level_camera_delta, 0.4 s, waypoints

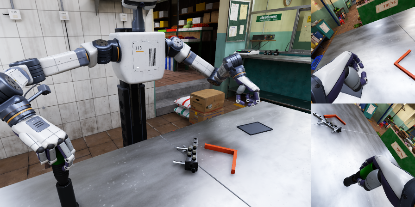R -261 308 404, 2 100 4, 95 -1 -32, 28, tips 16 27 124, 24 69 126, 6 71 125, -10 43 56, -22 42 51. L 402 314 785, -17 97 -20, -76 0 65, 4, tips 18 -33 106, 18 -61 108, 6 -43 74, -10 -40 66, -21 -39 59. Camera 474, -1 35 94, 100 2 0

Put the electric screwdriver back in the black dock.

R500502500500500500485t501524492i498490497m500487496r499499500l500500500 L500500500500500500499t500500500i500500500m500500500r500500500l501500500
